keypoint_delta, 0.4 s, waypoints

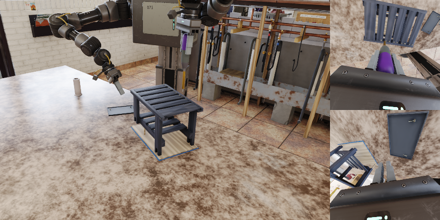R -215 507 1231, 50 81 -29, -33 49 80, 9. L 88 218 987, -4 100 -1, -41 -1 91, 33. Base. Camera 624, 1 44 90, 100 -3 0

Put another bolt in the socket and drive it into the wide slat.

R497505486441539522467519532 L521523470515500470488500530 B500500500
